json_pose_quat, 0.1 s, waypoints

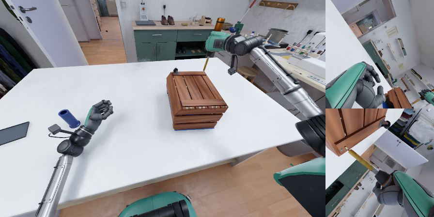R 719 -430 1066, 86 -50 -12, 48 87 -15, 0, tips 34 64 102, 20 39 66, 6 38 66, -10 34 62, -22 32 59. L 548 103 879, 25 -95 20, -97 -26 0, 1, tips 17 -35 107, 18 -59 108, 7 -43 74, -10 -40 66, -21 -39 59. Base. Head -14 37. Camera 163 -21 1243, 65 -19 -74, -23 -97 4
{"right": {"position": [0.719, -0.430, 1.066], "rotation": [0.626, 0.139, 0.736, -0.218], "gripper": 0.000, "thumb": [0.034, 0.064, 0.102], "index": [0.020, 0.039, 0.066], "middle": [0.006, 0.038, 0.066], "ring": [-0.010, 0.034, 0.062], "little": [-0.022, 0.032, 0.059]}, "left": {"position": [0.548, 0.103, 0.879], "rotation": [0.469, 0.503, -0.387, 0.614], "gripper": 0.001, "thumb": [0.017, -0.035, 0.107], "index": [0.018, -0.059, 0.108], "middle": [0.007, -0.043, 0.074], "ring": [-0.010, -0.040, 0.066], "little": [-0.021, -0.039, 0.059]}, "base": [0.000, 0.000, 0.000], "head": [-0.240, 0.652]}

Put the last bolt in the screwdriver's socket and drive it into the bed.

{"right": {"position": [0.718, -0.430, 1.063], "rotation": [0.625, 0.137, 0.738, -0.215], "thumb": [0.034, 0.065, 0.102], "index": [0.021, 0.046, 0.057], "middle": [0.005, 0.048, 0.059], "ring": [-0.011, 0.044, 0.054], "little": [-0.021, 0.039, 0.048]}, "left": {"position": [0.547, 0.104, 0.880], "thumb": [0.017, -0.034, 0.107]}, "base": [0.000, 0.000, -0.001]}
